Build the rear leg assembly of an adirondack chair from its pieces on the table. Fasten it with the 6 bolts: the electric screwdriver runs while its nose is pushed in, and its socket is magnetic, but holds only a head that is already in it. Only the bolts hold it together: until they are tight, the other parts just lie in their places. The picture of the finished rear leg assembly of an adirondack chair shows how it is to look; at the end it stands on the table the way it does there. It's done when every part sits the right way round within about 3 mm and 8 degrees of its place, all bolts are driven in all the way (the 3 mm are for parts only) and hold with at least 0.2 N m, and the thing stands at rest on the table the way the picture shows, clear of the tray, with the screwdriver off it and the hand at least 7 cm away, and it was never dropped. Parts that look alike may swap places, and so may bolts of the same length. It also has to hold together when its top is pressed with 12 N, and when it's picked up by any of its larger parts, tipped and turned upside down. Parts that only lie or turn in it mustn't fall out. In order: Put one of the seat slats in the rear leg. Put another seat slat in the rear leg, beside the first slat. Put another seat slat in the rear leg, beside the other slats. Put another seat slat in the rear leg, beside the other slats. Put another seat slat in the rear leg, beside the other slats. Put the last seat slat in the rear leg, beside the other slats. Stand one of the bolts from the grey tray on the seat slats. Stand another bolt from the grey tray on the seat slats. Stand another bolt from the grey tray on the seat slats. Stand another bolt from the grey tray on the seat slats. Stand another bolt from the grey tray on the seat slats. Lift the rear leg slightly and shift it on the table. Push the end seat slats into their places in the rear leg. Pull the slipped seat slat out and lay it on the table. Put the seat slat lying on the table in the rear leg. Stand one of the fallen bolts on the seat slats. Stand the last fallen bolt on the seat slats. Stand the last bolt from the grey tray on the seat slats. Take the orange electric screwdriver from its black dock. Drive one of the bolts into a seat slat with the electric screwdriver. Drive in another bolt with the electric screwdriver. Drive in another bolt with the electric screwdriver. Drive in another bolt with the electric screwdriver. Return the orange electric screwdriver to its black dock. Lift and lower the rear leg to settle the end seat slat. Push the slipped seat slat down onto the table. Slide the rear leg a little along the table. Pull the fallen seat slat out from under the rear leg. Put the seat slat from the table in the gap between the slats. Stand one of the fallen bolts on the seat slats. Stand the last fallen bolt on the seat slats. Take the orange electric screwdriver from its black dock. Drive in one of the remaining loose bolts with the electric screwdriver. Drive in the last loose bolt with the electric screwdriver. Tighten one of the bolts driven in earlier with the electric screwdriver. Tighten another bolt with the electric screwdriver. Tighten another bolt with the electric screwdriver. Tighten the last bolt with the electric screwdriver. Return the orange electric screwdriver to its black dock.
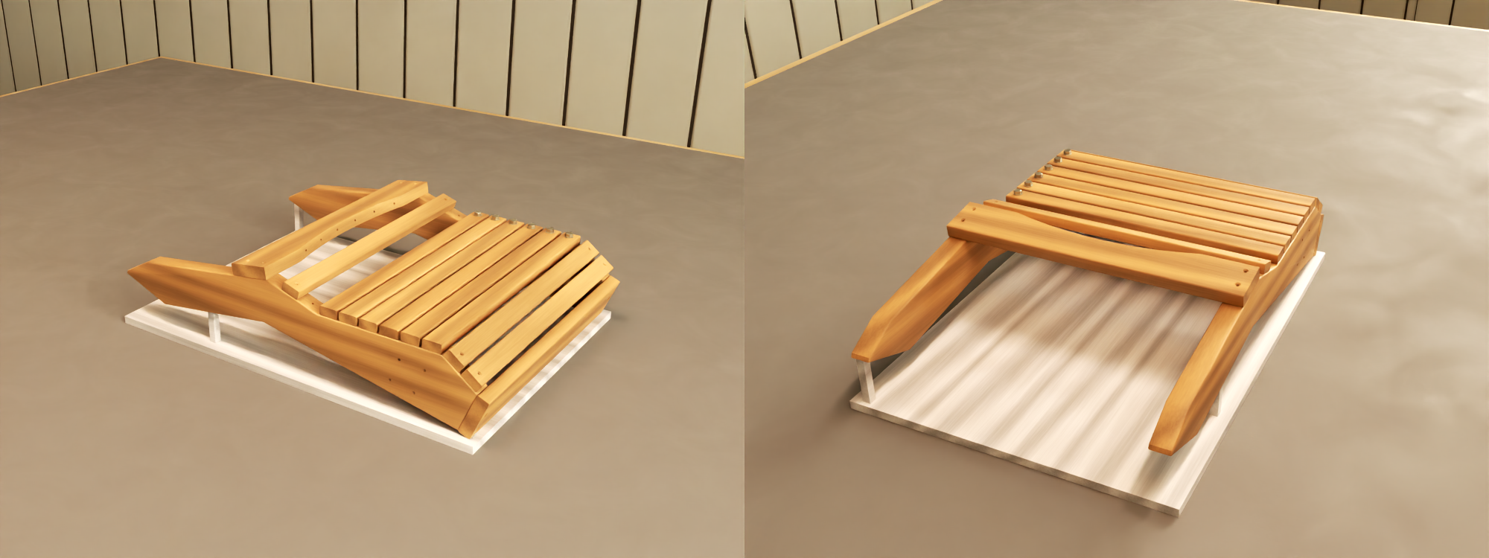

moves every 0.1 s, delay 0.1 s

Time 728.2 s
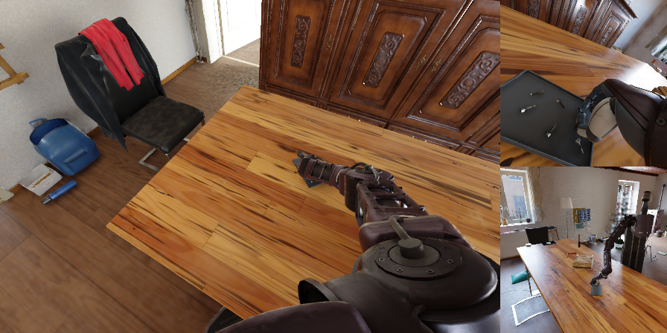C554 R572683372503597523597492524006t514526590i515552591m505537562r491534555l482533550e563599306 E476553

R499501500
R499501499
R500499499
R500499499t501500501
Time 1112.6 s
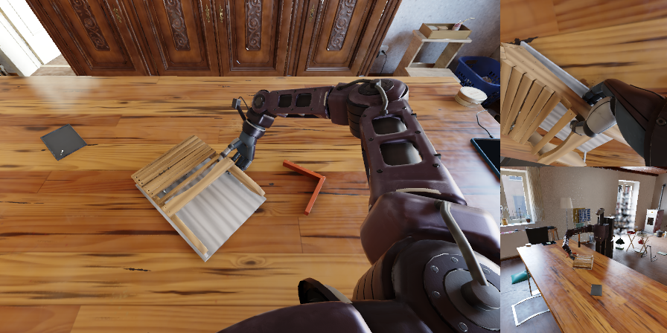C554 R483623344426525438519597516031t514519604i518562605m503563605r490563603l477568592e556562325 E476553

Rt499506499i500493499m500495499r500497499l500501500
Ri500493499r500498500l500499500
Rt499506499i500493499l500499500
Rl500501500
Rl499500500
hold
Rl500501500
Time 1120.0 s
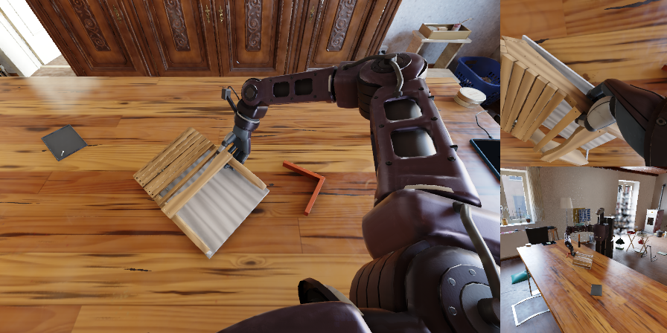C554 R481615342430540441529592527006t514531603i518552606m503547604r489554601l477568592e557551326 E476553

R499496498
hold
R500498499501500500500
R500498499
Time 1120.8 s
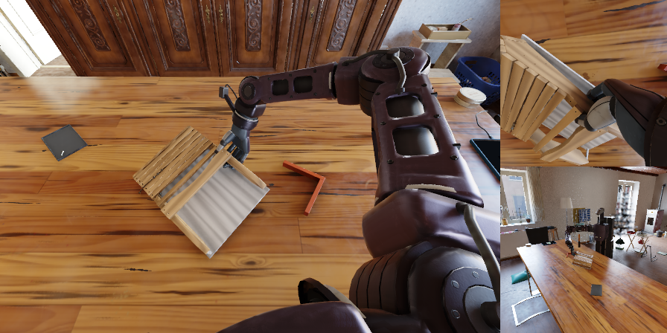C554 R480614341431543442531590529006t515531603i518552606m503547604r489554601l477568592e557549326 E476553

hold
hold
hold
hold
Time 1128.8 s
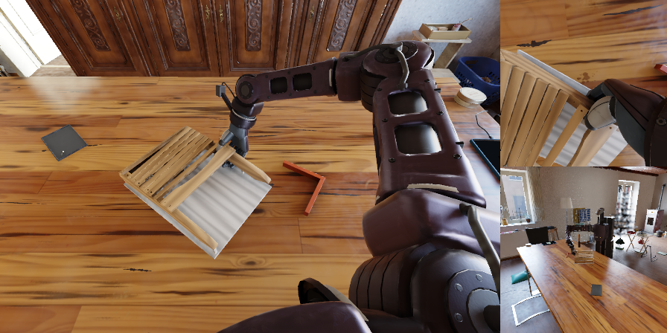C554 R480612340432546443534589532000t513535602i518551606m504545604r489554602l477569592e557547326 E476553

hold
hold
hold
Rl499498501
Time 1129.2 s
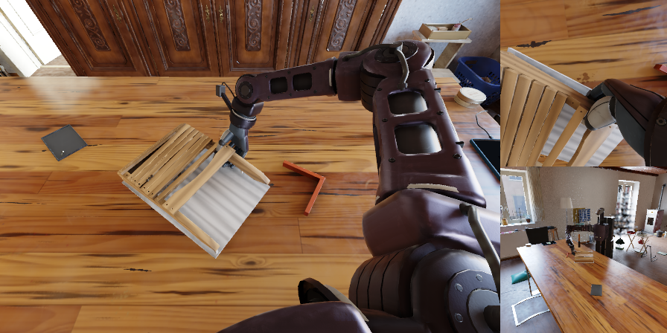C554 R480612340432546443533589532000t513535602i518548606m504545604r490555602l477570591e557547326 E476553

hold
hold
Rl500499500
Rr500499500l499498501
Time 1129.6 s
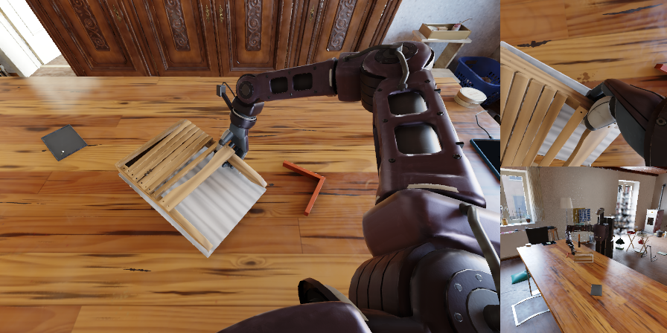C554 R480612340432546443533589531000t513534602i518547605m504545604r490556602l478572591e557547325 E476553

Rl499499500
hold
Rl499498500
Rl500497501
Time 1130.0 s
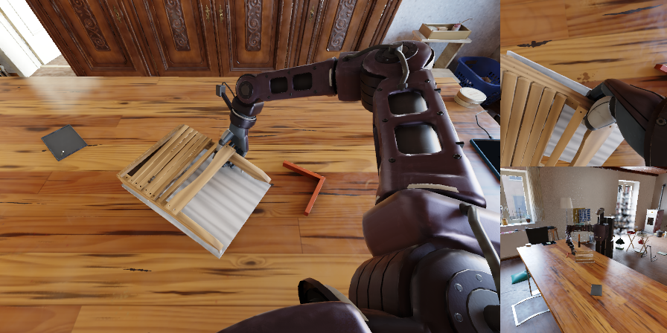C554 R480612340432546443533589532000t513535602i518549606m504545604r490555602l477572591e557547326 E476553

hold
hold
Rl499498501
hold
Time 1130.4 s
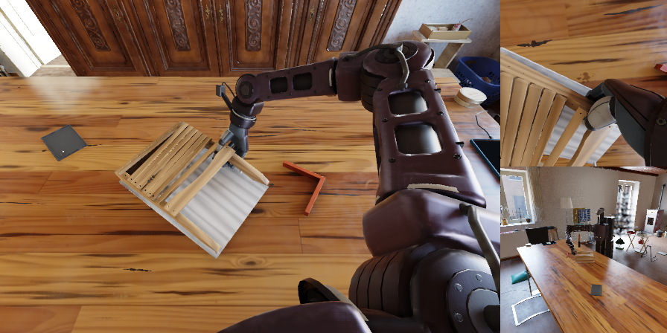C554 R480612340432546443533589532000t513534602i518548606m504545604r490555602l478572591e557547326 E476553

hold
Rl500499500
hold
hold
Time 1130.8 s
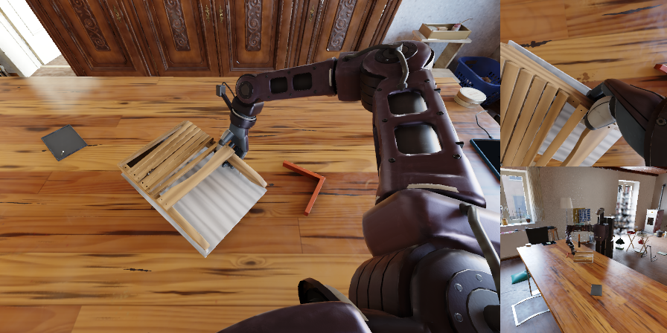C554 R480612340432546443533589532000t513535602i518549606m504545604r490555602l478572592e557547326 E476553

hold
Rl499498501
hold
hold
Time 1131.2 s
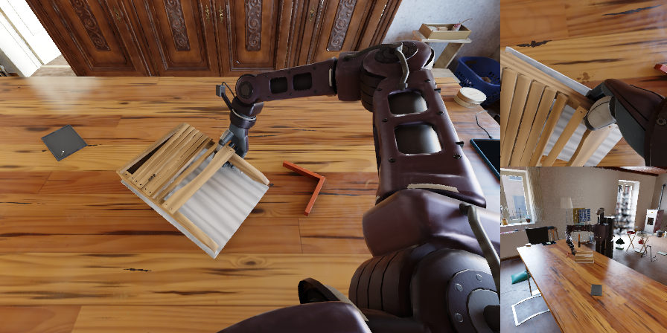C554 R480612340432546443533589532000t513535602i518548606m504545604r490555602l478573591e557547326 E476553

hold
Rl500499500
hold
hold
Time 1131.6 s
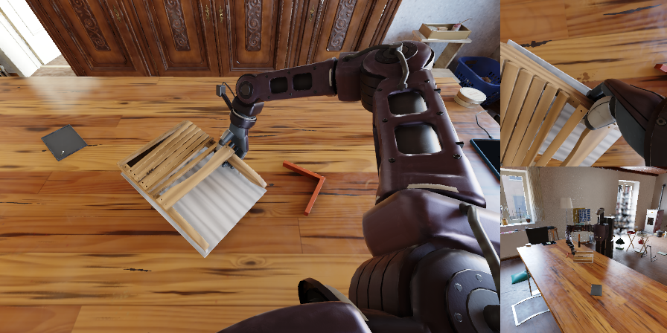C554 R480612340432546443533589532000t513535602i518549606m504545604r490555602l478573592e557547325 E476553

Rl499498501
hold
hold
Rl500499500
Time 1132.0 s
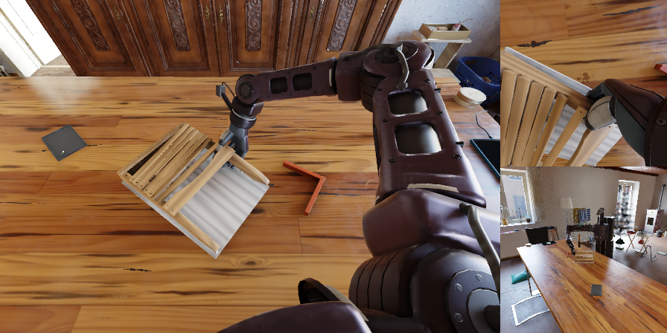C554 R480612340432546443533589532000t513535602i518548605m504545604r490555602l477574592e557547325 E476553

hold
hold
hold
Rl499498501
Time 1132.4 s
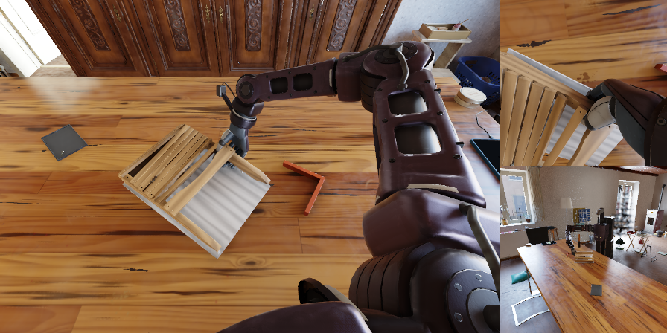C554 R480612340432546443534589532000t513535602i518549606m504545604r490555602l478574591e557547326 E476553

hold
hold
Rl499499500
hold
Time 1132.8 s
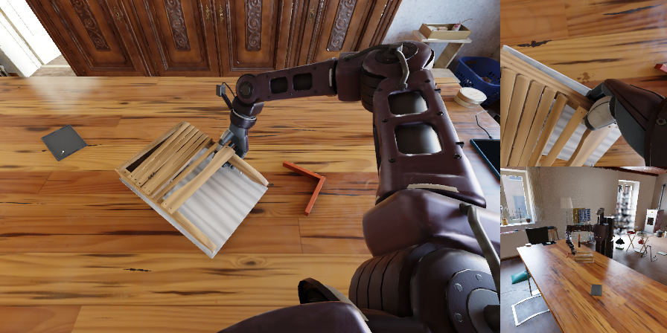C554 R480612340432546443534589532000t513535602i518548606m504545604r490555602l477574592e557547325 E476553

hold
Rl500497501
Rl500497501
hold
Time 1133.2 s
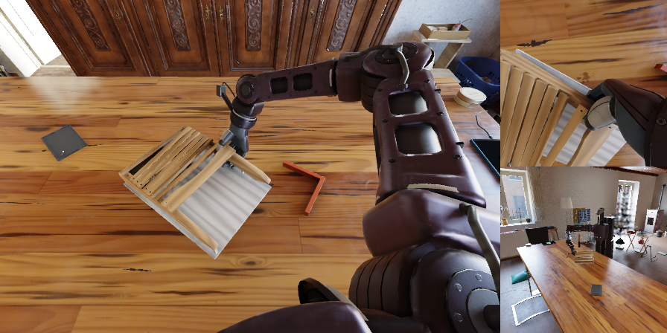C554 R480612340432545443533589531000t513536602i518552606m504545604r490555602l477574591e557548325 E476553

hold
hold
hold
hold
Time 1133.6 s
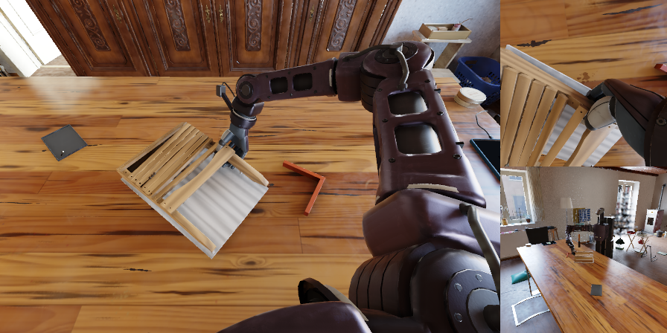C554 R480612340432546443533589532000t513535602i518549606m504545604r490555602l478574591e557547326 E476553

hold
hold
hold
R500499499
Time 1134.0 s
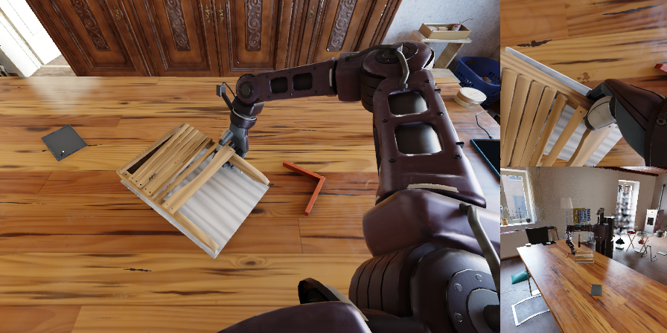C554 R480612340432546443533589531000t513535602i518548606m504545604r490555602l478574591e557548326 E476553

R501500500500501500500
R502501502499502500500
R503502502
R502503502499501500500
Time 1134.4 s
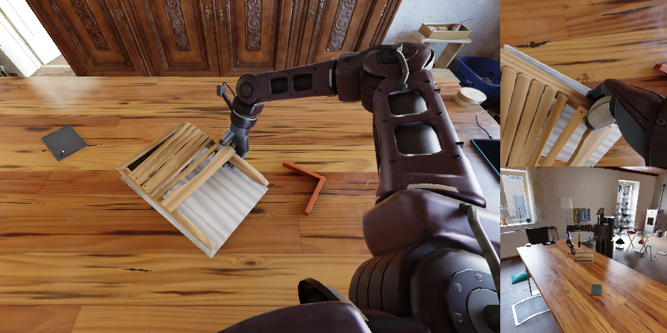C554 R480613341431546444534589531000t513535602i518549606m504545604r490555602l478574591e557548326 E476553

R502503502499501500500
R502502502499502500500
R503501502499502500500
R503502502499501500500
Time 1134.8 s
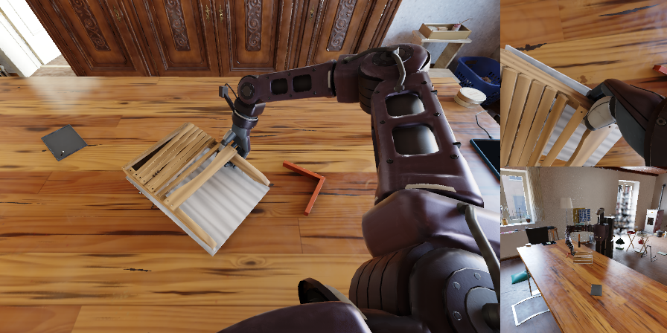C554 R481614342431547445536588530000t513535602i518549606m504545604r490555602l478574591e556549326 E476553

R503502502499501500500
R503501502498502501500
R503501502499502500500
R502501502499502500500
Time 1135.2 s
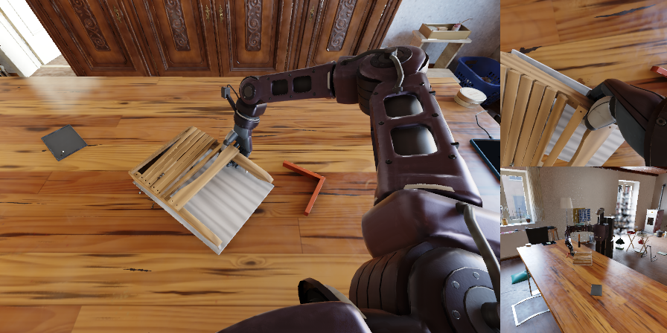C554 R482616344431547446538588528000t513535602i518551606m504545604r490555602l477574592e556549326 E476553

R502502501499501500500
R502502502499501501500
R503502503499502500500
R503502503
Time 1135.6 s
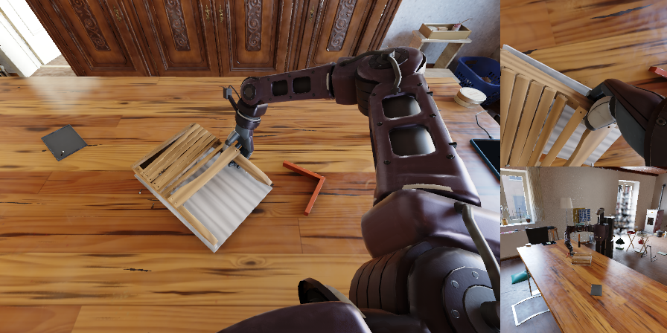C554 R483617345431548447540587527000t513535602i518548606m504545604r490555602l478574591e556550326 E476553

R503502502499502501500
R502502501499501501500
R502502501498501500500
R501502502498502500500
